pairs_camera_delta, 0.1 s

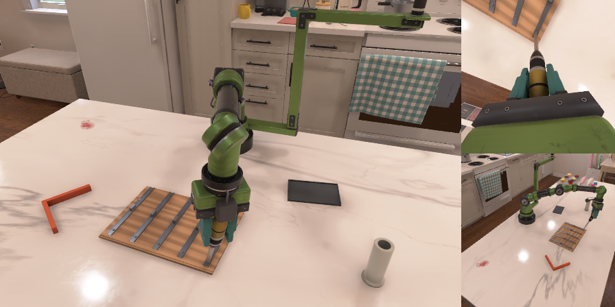R -26 156 641, -8 83 55, 95 -10 29, 35. Camera 632, -1 -84 -54

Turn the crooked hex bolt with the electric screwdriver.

position x=+3 y=+1 z=-1 rotation rx=+0.9 ry=-0.3 rz=+0.1 grip=-35
